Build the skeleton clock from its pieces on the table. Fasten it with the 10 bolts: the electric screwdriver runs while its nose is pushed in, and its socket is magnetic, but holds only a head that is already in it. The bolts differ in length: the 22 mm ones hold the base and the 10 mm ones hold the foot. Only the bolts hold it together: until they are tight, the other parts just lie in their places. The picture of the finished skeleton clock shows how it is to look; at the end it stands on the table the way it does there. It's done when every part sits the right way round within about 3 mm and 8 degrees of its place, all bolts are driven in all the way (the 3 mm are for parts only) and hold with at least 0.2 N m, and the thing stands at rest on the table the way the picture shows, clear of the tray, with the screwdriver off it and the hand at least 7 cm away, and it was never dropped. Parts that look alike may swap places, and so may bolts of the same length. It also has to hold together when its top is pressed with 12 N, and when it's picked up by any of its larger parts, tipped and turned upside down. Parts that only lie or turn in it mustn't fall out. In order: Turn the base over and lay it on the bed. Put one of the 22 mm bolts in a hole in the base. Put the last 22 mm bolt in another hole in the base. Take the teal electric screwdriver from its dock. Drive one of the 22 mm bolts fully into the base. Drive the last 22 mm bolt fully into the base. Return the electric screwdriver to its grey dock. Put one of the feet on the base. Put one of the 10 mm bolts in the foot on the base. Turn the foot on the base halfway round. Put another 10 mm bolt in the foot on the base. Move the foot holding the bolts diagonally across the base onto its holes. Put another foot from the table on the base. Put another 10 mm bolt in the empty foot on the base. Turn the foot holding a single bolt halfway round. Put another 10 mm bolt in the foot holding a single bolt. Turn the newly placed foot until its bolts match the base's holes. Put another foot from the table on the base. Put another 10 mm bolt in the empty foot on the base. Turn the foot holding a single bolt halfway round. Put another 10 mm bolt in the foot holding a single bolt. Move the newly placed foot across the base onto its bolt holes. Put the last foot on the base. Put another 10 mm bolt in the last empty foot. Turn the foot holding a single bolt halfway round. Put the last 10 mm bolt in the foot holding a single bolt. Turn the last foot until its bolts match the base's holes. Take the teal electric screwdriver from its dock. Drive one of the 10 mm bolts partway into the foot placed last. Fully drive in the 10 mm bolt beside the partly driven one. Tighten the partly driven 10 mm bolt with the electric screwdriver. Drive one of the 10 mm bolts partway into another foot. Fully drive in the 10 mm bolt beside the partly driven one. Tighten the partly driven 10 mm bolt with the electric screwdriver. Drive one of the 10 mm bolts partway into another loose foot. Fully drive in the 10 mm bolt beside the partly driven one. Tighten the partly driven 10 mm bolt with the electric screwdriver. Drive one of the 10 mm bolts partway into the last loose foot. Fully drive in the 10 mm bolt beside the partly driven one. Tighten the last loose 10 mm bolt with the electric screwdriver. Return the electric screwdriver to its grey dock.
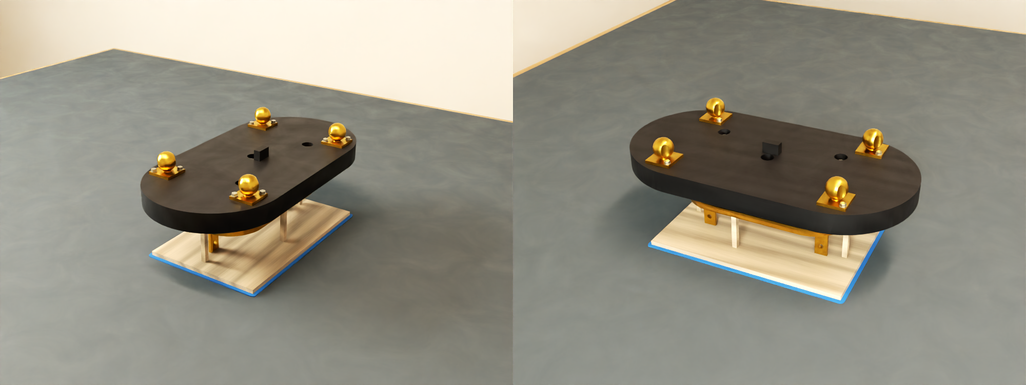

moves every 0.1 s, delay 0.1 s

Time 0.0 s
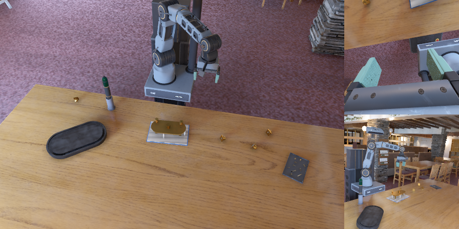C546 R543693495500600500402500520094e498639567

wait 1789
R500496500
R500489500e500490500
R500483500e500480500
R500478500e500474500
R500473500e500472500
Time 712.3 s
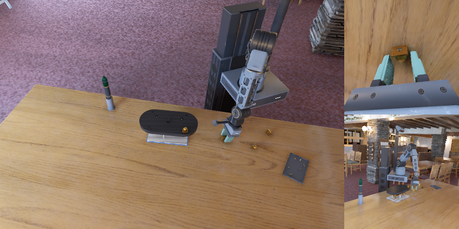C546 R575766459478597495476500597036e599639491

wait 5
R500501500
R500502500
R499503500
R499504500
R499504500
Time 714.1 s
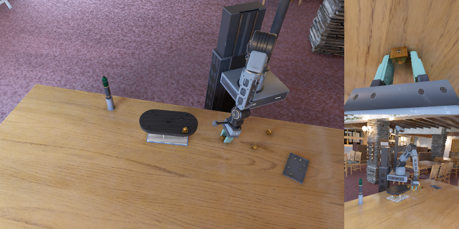C546 R575767460478597495476500597036e598640491

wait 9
R500500500500501500496
hold
hold
R500500500500500500496
hold
R500500500500500500496
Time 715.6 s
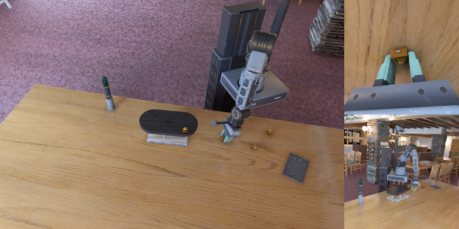C546 R575767460478597495477500597029e598640491

hold
R500500500500500500496
hold
R500500500500500500496
hold
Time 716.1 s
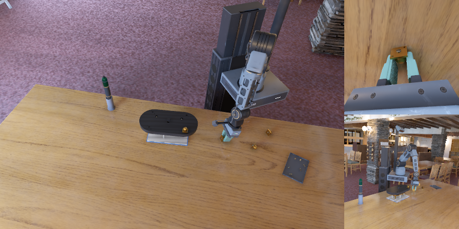C546 R575767460478597495477500597021e598640491

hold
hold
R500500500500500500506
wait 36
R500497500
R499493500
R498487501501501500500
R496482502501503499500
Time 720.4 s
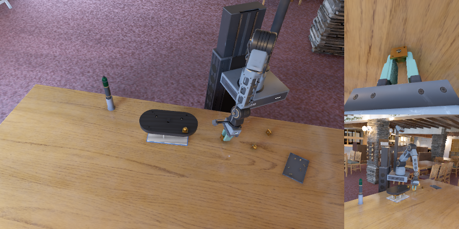C546 R574765460478597495477500597020e599639492

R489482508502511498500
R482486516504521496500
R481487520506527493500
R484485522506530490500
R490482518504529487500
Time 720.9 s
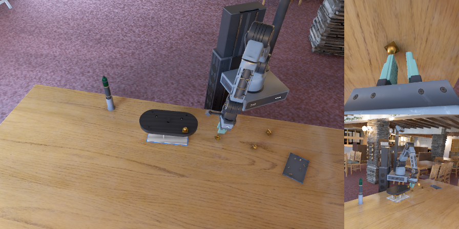C546 R567756467487599508511493599020e597634499

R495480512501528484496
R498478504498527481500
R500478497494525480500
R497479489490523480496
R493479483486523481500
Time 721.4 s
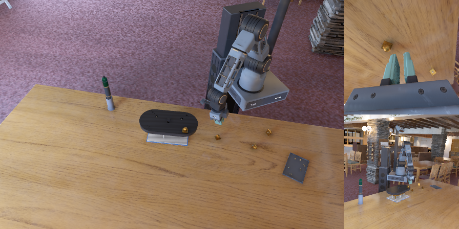C546 R565745470525597501555485582010e591631508

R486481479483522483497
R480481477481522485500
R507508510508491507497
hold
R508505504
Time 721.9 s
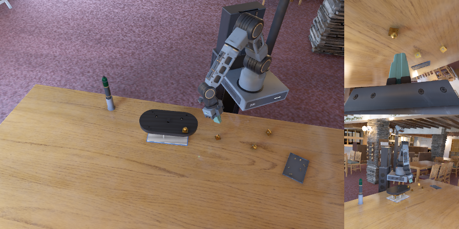C546 R563741467535593487565485575000e587631512

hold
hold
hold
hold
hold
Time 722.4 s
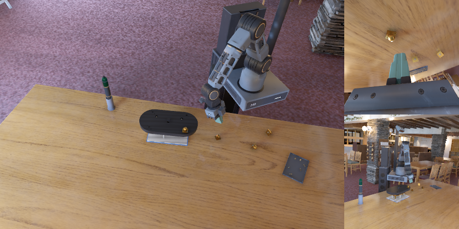C546 R564741467534593488564486575000e589631511

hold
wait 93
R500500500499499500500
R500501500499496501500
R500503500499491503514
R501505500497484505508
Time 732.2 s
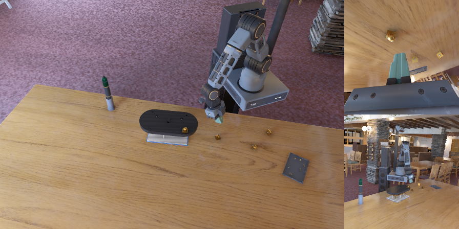C546 R564741467534593489563487577000e589631511

R501506500496477506510
R501506499496471508500
R500507498495469509510
R500507498495468508500
R501507498496467508513
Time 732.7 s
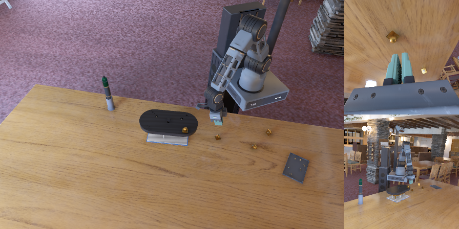C546 R564744467525597495523499597007e590632509

R501506497496467508500
R501505496496468507505
R500505495497467506500
R500506495498467506505
R500505494497467507500
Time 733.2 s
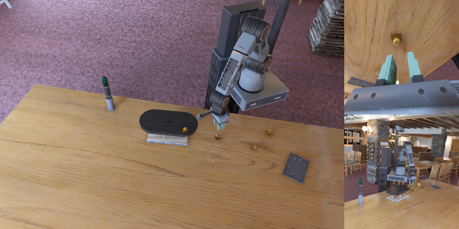C546 R564748465513599500460505591025e592632506

R501505494497467506505
R501505494498469506500
R501508494499473505500
R501514496500483503500
R501517498500492501500
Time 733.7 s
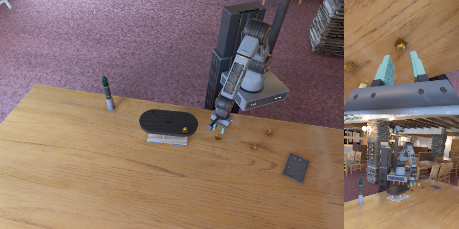C546 R565751461501600500415501552035e593633502

R500514500
R500508501
R500504500
hold
hold
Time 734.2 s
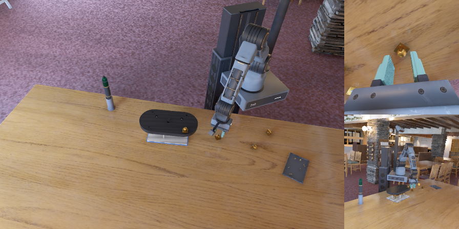C546 R565758461500600500411500546035e591637499

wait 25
R500501500
R500504500
R500508500500501500500
R501511501
R501512501
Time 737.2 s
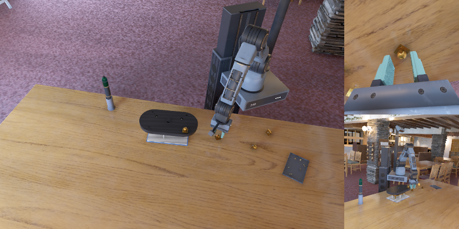C546 R565760461500600500411500546035e591638498

R500511500
R500509500
R500507500
R500505500
hold
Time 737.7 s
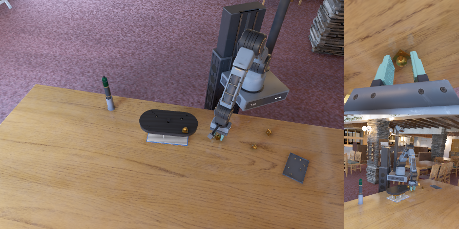C546 R565765461500600500412500547035e589641495

R500500500500501500500
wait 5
R500500500500500500496
hold
hold
hold
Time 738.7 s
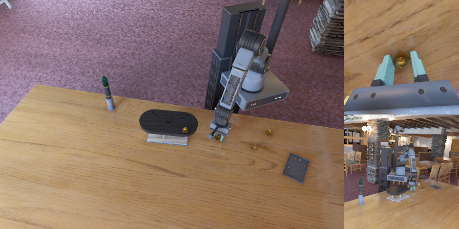C546 R565766461500600500412500547035e588641494

R500500501500500500496
hold
R500500500500500500496
hold
R500500500500500500496
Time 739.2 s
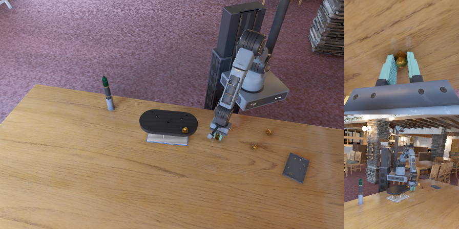C546 R565766461500600500412500547023e588641494

hold
R500500500500500500496
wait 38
R500499500
R500497500
R500493500
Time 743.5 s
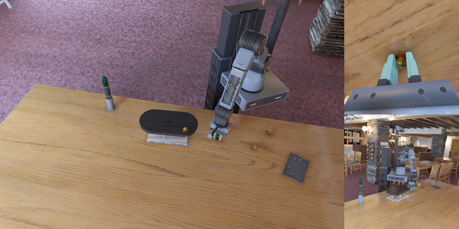C546 R565765461500600500412500547020e588641494

R498485500
R496477500
R487468501500499500500
R477462503500498500500
R471459506
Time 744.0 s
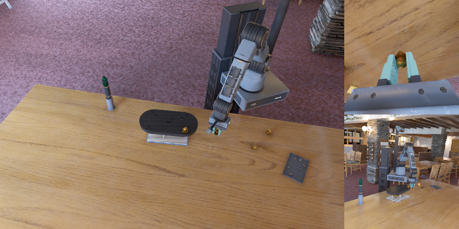C546 R561753462500600500411500546020e591636500

R468457507500498500500
R466461510
R462466513501498500500
R457477518501497499500
R455488522500497499500
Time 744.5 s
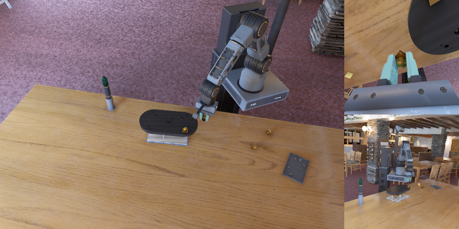C546 R541732468501600500410500543020e591630512

R458497525500498500500
R463502526500498500500
R474510519500498500500
R486516511
R495516504
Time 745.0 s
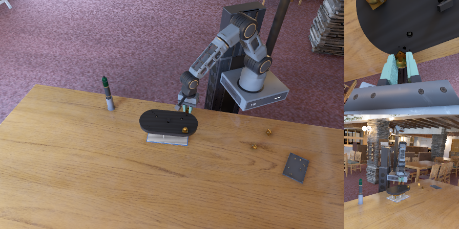C546 R522733480502600500408502539020e581633516

R499512501
hold
R501502499
hold
R500500500
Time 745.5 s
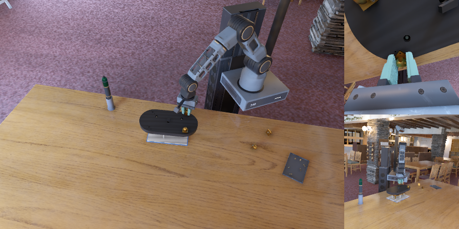C546 R522737480502600500408502539020e578635515

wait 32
R500501500
R500503500
R501505500
R501505500
R501505500
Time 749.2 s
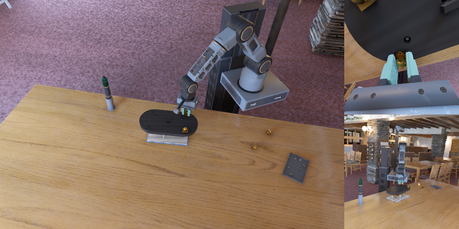C546 R522739480502600500408502539020e578636514

R500503500
R500501499
R500500500
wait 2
R500500500
hold
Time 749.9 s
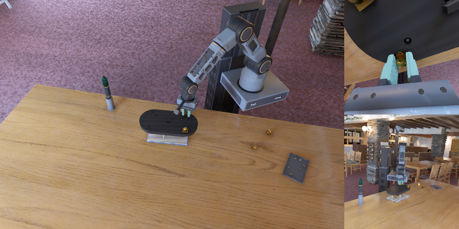C546 R522740480502600500408502539020e577636514

R500501500
R500502500
R500502500
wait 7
R500501500500500500515
R500501500500500500512
hold
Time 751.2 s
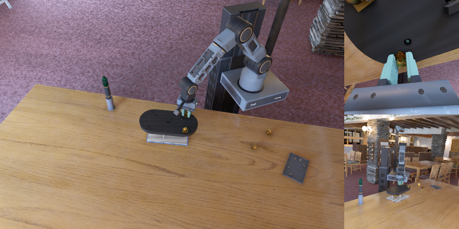C546 R522741480502600500408502539020e577637514

hold
R501500500
hold
R500499500
R500496500
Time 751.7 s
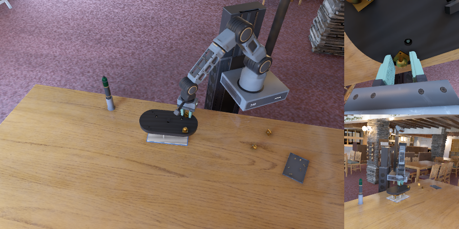C546 R522741480502600500408502539032e577637514

R500492500
R500488500
R500485500
R500487500
R500490500
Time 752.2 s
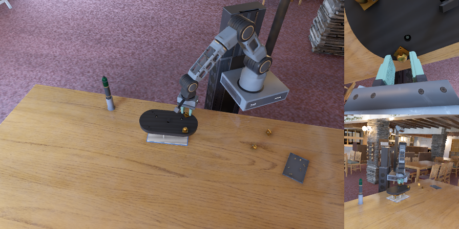C546 R522736480502600500408502539032e579635515

hold
hold
hold
hold
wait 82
R501498497500498500500
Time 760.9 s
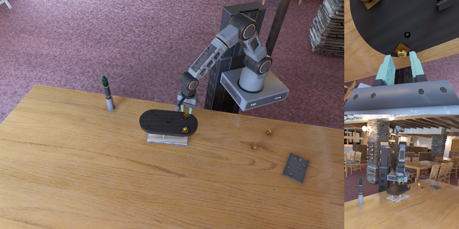C546 R522734480502600500408502539032e580634516

R504496493500496499500
R510494485499491498503
R517493476499485497500
R525496467499480495496
R532503461498476494500
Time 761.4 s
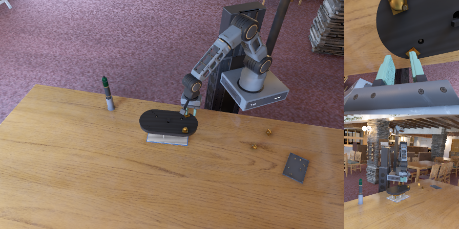C546 R528731472505600500403505522035e582634513

R536508459497473494496
R539508460497473494500
R541508462497473493496
R542508465497473493497
R544507467497473493496
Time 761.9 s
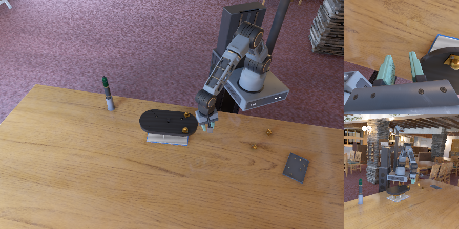C546 R549735450518598501406517471031e586637503

R546505470497474493500
R547505473496474493496
R550505475496473492500
R551505477496473492500
R550505479496474492500
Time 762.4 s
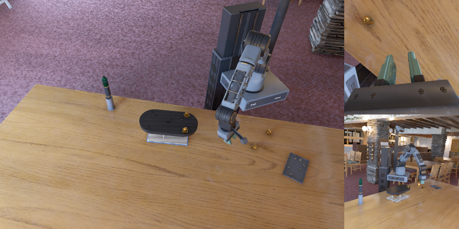C546 R575738434529596507436525427024e593641492

R551505483496474492497
R554506485496474491500
R553507489496475491500
R554508491495475491500
R555508494495475491496
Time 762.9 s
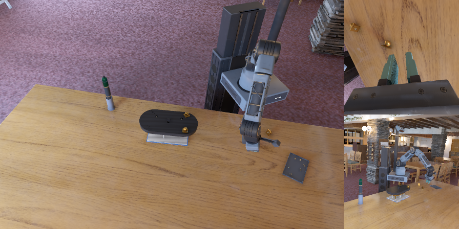C546 R604742426538591517483524404019e603645483

R553508498496476491500
R553508500496476490500
R554509501496476490500
R553508503497476490497
R553508507497476489500
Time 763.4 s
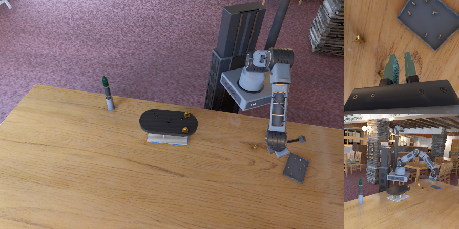C546 R635746425543586529533515407012e615650477

R551507510496477489500
R549507511496478489500
R539510510498483491500
R522515506499490494500
R509516503499496497503
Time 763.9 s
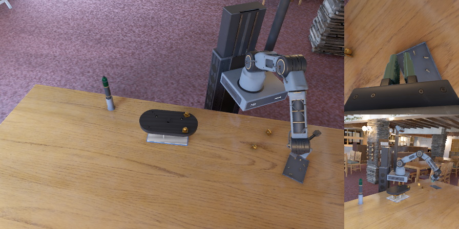C546 R660752430544580542568501427012e629656473

R503513501
R501507500
R500503499500501500496
R499501500
R499500500500500500500
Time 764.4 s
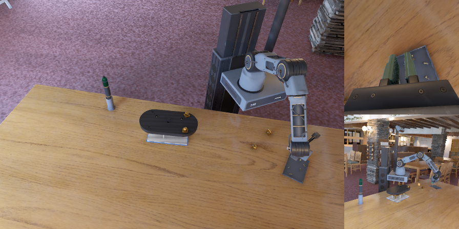C546 R661756430544579542569499428015e630660471

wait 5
R500500500500500500503
hold
hold
hold
R500500500500500500496
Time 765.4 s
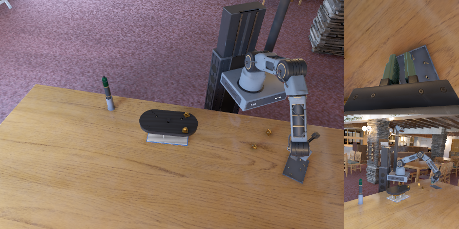C546 R661756430544579542569499428014e630660471

hold
hold
R500500500500500500506
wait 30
R500502500500501500500
R501506500
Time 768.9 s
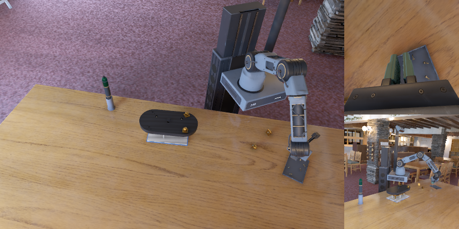C546 R661756430544579542569499428010e630660471

R501510499500502500500
R501513498500504500500
R500512499
R500509500500502501500
R501504499
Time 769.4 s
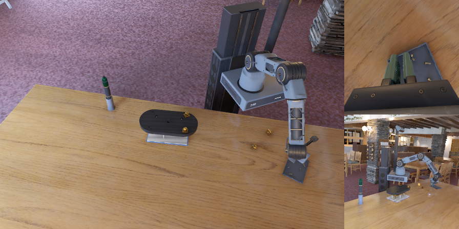C546 R662762430546579540566500425010e630663469

R501502500500501500500
hold
hold
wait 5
R500502500
R500503500
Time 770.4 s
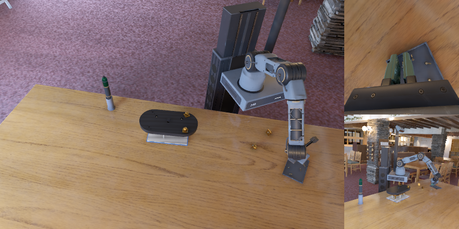C546 R662763429546579539565500424010e630664469

R500504500
R500504500
R499503500
R500500500
hold
R500500500
hold
